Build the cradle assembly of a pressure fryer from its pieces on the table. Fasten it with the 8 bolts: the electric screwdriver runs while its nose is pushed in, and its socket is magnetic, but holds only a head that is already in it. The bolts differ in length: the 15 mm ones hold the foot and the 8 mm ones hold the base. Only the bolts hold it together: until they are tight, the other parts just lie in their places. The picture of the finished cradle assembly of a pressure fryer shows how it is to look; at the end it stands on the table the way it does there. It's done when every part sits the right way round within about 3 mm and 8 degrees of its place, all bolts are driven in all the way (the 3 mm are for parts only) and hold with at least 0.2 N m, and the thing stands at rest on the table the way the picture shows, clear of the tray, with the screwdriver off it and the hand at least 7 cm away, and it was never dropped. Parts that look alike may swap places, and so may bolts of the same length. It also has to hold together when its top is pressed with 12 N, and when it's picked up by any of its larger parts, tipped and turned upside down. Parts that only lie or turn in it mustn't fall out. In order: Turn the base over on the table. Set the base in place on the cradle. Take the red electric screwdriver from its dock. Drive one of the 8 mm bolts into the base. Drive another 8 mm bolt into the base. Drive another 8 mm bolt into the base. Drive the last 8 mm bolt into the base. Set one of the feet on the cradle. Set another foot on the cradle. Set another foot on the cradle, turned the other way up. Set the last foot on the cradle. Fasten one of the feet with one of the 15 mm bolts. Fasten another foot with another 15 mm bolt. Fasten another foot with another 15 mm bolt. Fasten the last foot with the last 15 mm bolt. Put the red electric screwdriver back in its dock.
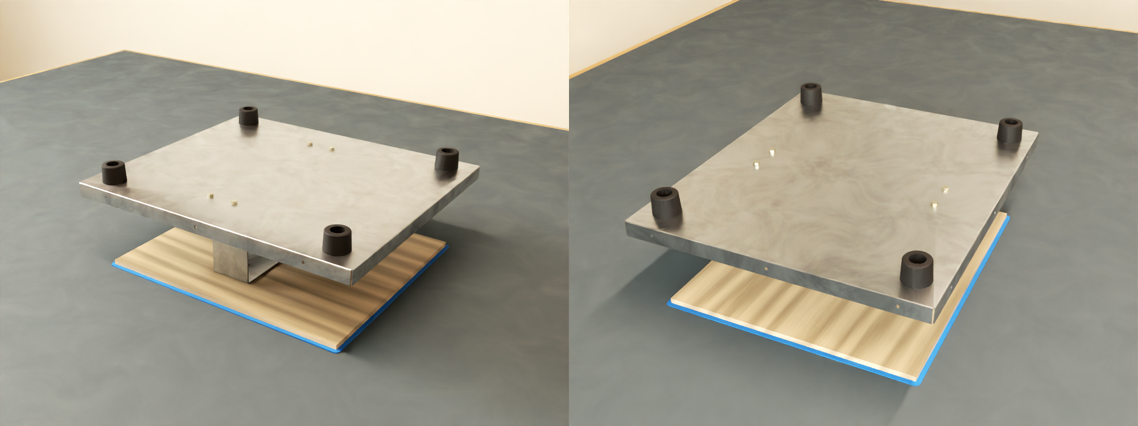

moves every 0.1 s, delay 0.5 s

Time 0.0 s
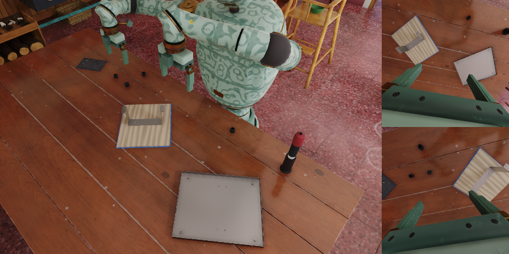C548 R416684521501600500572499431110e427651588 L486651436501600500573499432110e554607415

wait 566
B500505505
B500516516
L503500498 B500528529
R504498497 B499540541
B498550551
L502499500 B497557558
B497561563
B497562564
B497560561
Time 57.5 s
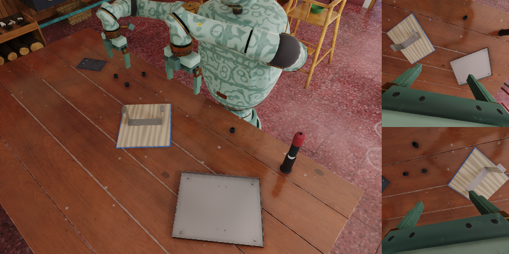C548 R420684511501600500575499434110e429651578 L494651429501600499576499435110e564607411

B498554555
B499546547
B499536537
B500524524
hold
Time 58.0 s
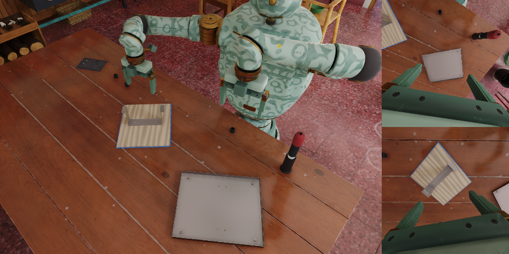C548 R456684459501600501589500454110e450651523 L547652397501600500589499455110e623607395

hold
hold
hold
hold
R501499500
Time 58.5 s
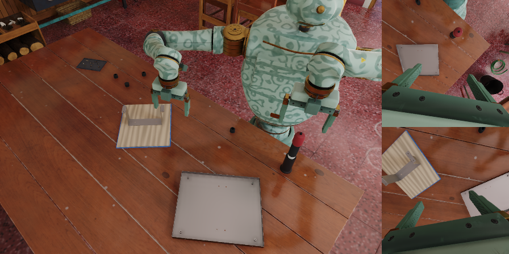C548 R482683433500600501594500466110e464651500 L580651384500600500595500468110e650607393

hold
hold
hold
hold
hold
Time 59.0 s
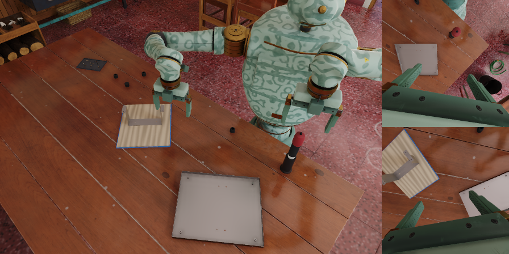C548 R481684434501600500594500466110e464651500 L580651384501600500595499468110e650607393

hold
hold
hold
hold
hold
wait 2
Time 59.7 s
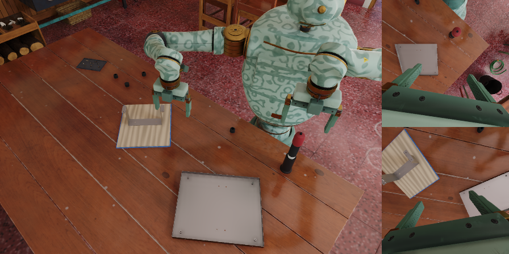C548 R481684434501600500594499466110e464651500 L579651384501600500595499467110e650607393

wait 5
L499500500
L497501500499500501500
L495502500498499502500
L492503499497499502500e498497502
L489504498495499503500
L486505498494499504500e496496503
L483506497493500505500e495496504
L480506495492501506500e494496504
L477506495491501508500e494496504
L474505495489502509500e493495505
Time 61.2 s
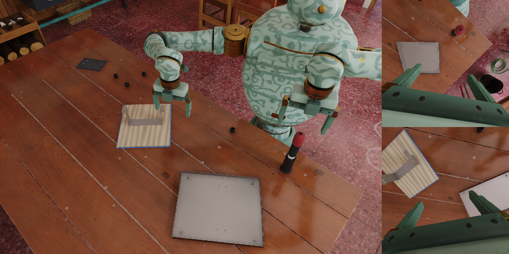C548 R481684434501600500594499466110e464651500 L576653384498600495595501469110e649607394

L472505494488504510500e492495505
L468504494487506511500e492495505
L465502495487509513500e491495505
L461500496487511515500e491497505
L457497497487513517500e491500503
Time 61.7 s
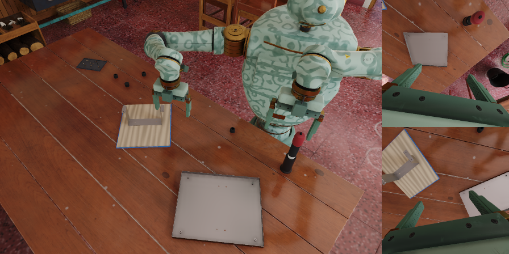C548 R481684434501600500594499466110e464651500 L566656381488598483594506468110e646605395

L453492497488515519500e492504499
L450484498490516523500e494509494
L448478497492517526500e495516490
L450473497492518528500e496521487
L454468497492519530500e498524485
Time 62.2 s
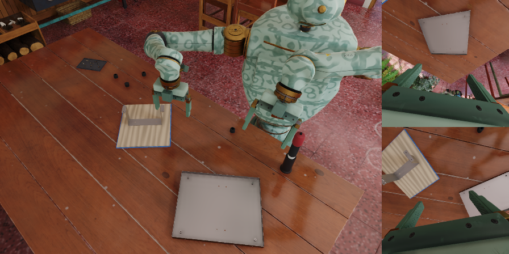C548 R481684434501600500594499466110e464651500 L547658378463586465586517452110e640603398

L461464499491520530500
L470465503489521529500e498529486
L478468505488521528500
L486472508487522527500
L495474511487522526500e499532488
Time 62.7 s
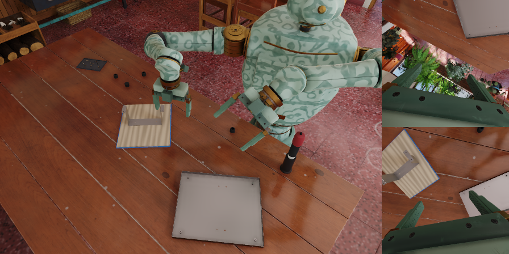C548 R481684434501600500594499466110e464651500 L520648377422555471555538426110e636609395

Re501496501 L504483515486522524500e499535489
L511495517486522521500e499536490
L518504519485523519500e499535493
L522515521482523516500e498533494
L523519524477523512500e497524497
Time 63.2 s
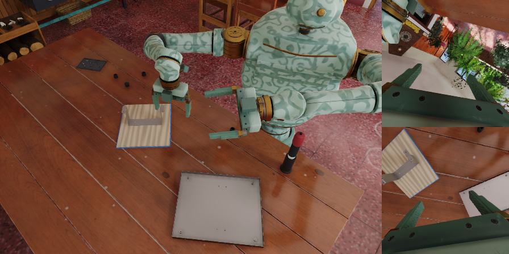C548 R481684434501600500594499466110e463652500 L507632380400507501502535406110e635622388

L521525527473521506500e495513500
L517526527468518502500e493501503
L514528523464516499500e491493504
L513532515463515497500
L513534506464514494500e490487505
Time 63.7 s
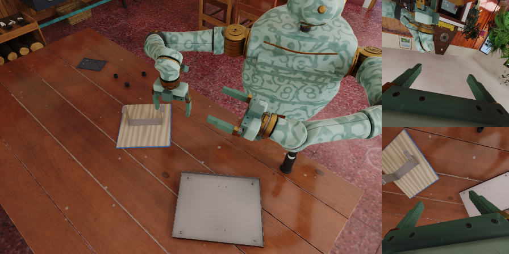C548 R481684434501600501594499466110e464651500 L516634391414482547453496412110e634641384

L515534499466513492500e490488505
L516533493467512490500e491488505
L517531485469510489500e491488505
L517527479472508488500e492488506
L518522477473507487500e492487507
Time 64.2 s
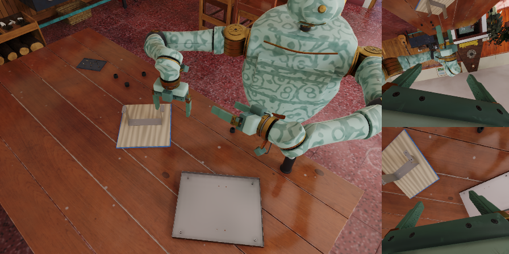C548 R481684434501600500594499466110e464651500 L523650401432522570430452447110e630638386

L519519475475505487500e493490506
L518514471477504487500e494490505
L518509471479503488500e494490505
L518508471481502488500e494493505
L517501473482501489500e495490506
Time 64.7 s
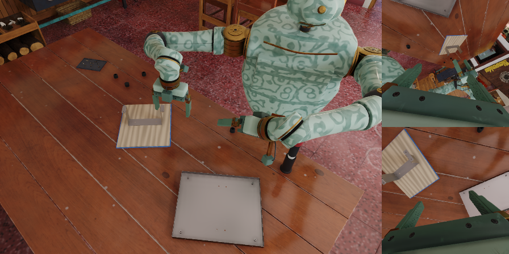C548 R481684434501600500594499466110e464651500 L532666393453569555414450489110e626632388

L516500477484500489500e495493505
Re499503499 L514499478486499490500
L512498478488498492500e497495503
L511493483490499494500
L511496488492499494500e497499502
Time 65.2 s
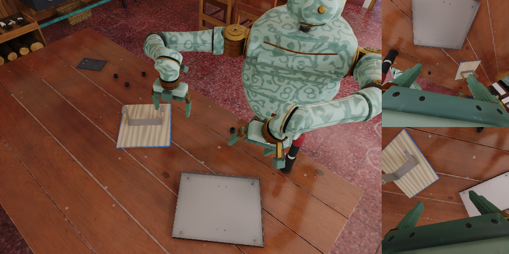C548 R481683433501600500594499466110e464651500 L541671379471591530406467508110e624629390

L508497489493499495500
L505499490495499496500
L504496495496499498500
L503498500
hold
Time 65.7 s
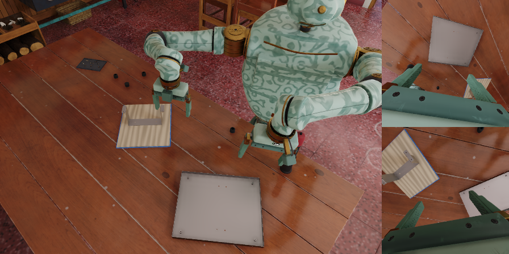C548 R481683434501600500594499466110e464651500 L548669368485599508402484512110e622625392

L500500499
hold
hold
hold
hold
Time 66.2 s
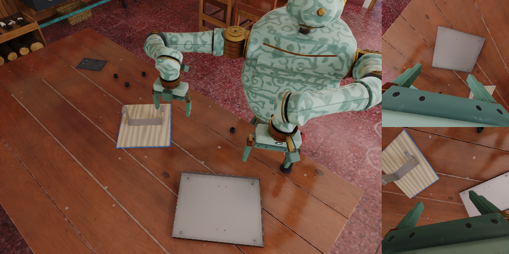C548 R481684434501600500594499466110e463652500 L550669365490599501401490511110e621624393

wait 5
R501500498499501500500
R501501496
R501503493498502499500
R501504489496503499500
R501505486495504499500e500500497
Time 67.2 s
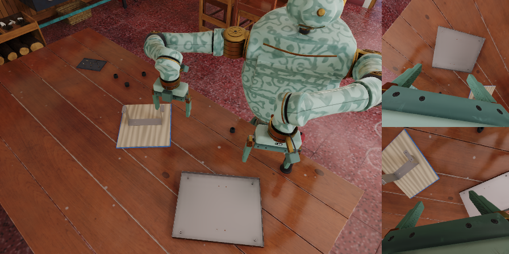C548 R481684434501600500594499466110e463652500 L550669365490599501401489511110e621624393

R501506483494504499500
R500506479493504499500
R499507475491505499500e500502495
R499507471489505499500
R497506466487504500500e500502494
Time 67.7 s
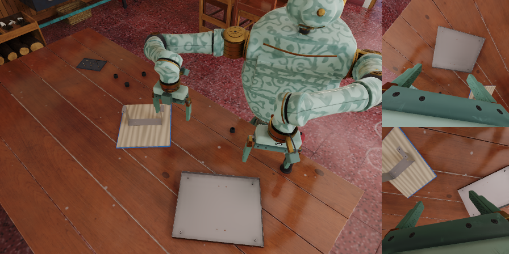C548 R481686429502600496592496462110e463652498 L550669365490599501401489511110e621624393

R496506462485503501500
R494505459483502502500e501503493
R492504456481501503500
R490501453479500505500e501503492
R490499450477498507500
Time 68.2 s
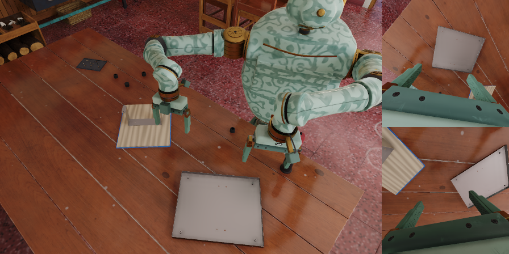C548 R481689417503598481589489456110e463654495 L550669365490599501401489511110e621624393

R490494449476496509500e501504491
R493491451475493511500
R495486452474491514500e502504491
R500484454474488515500
R506480457473485517500e502505490
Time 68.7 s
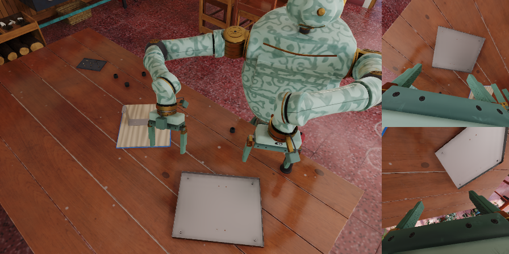C548 R476692393497587452589480459110e464656490 L550669365490599501401490511110e621624393

R514480462473482519500
R522479467474479521500e503506489
R530476472474477524500e504503487
R535467475473475528500
R541462479474474532500
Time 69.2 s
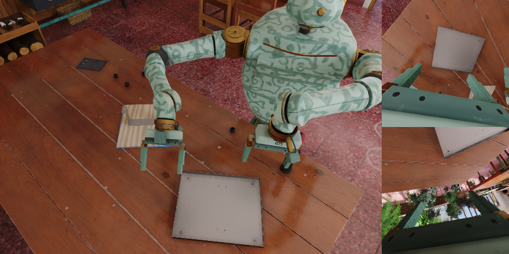C548 R474685365493553415599490486110e465659483 L550669365490599501401489511110e621624393

R544463485475474535500
R548472492477473536500e507493479
R550483498481472537500e508493479
R549496504484472537500
R545509509487472537500
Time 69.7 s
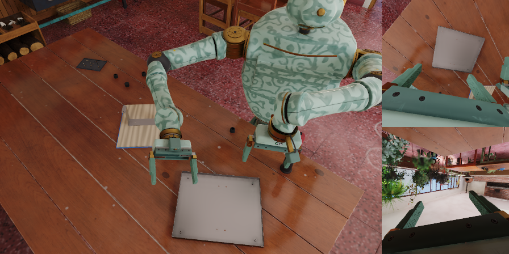C548 R488673351515515402593532519110e467660477 L550669365490599501401489511110e621624393

R539518512490472536500e508490481
R530525515494473536500
R520531516497475536500e509489483
R510533517499476535500
R500535518502478533500e511490485
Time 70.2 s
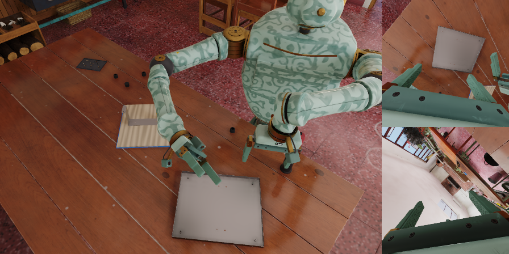C548 R513664348557506418536588531110e471657466 L550669365490599501401490511110e621624393

R491533517504480532500e510490486
R484529516506483530500e510489486
R478525515508485529500e510489487
R474519514508488527500
R473515514509490525500e509489490
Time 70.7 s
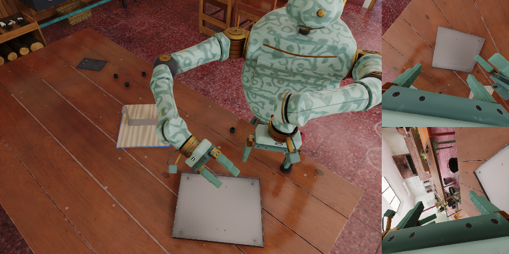C548 R524679356573545449462589524110e475651457 L550669365490599501401489511110e621624393

R472509512509492523500
R473505511508494520500e509492491
R474501510508496518500
R477499509507497516500e507494493
R480499508506498513500
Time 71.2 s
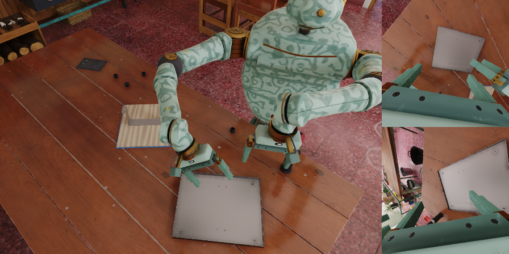C548 R512693365547585477415551515110e481644450 L550669365490599501401489511110e621624393

R482497506506499511500
R486495505505499509500e505495496
R491496505503500507500
R493498503502500505500
hold
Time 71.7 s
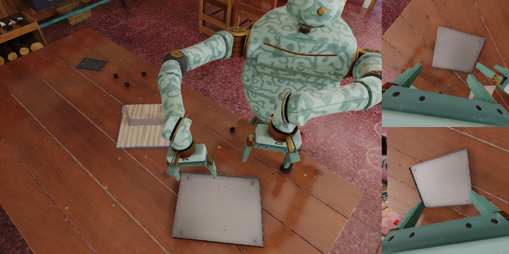C548 R500695369522597491404523513110e484641447 L550669365490599501401490511110e621624393

R499499501
hold
hold
hold
hold
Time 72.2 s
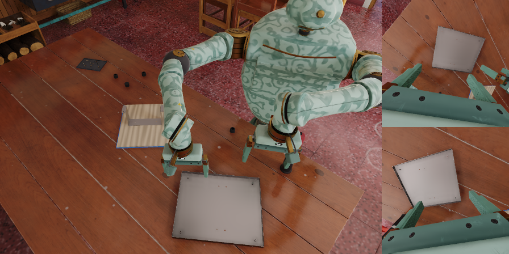C548 R494694371509600498401510513110e486639445 L550669365490599501401489511110e621624393

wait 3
R501502501 L500503501
R501508501 L500509501
R501520500 L500521501
R501532500 L499534501
R501543500 L500545501
R501548500500500501500 L502550501
R501549501 L503553502
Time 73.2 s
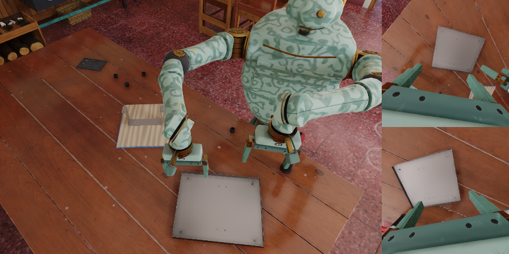C548 R494694371509600498401509513110e486639445 L550670365490599501401489511110e621625393

R500546501 L501553503500500500500
R499537501 L500554502
R499524501 L499555502
R500512501 L500553501
R501504501 L501549500
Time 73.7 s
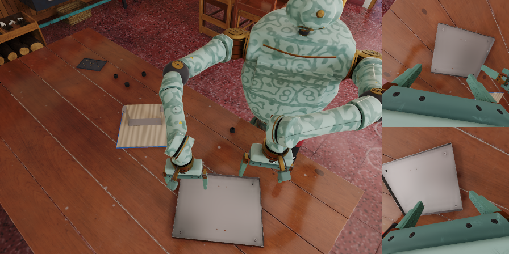C548 R494715371509600499401509513110e485648444 L550691365490599501401490511110e624634388

R501500500500500500500 L502539499
R500499500 L501525499
L501512500
L500504501
hold
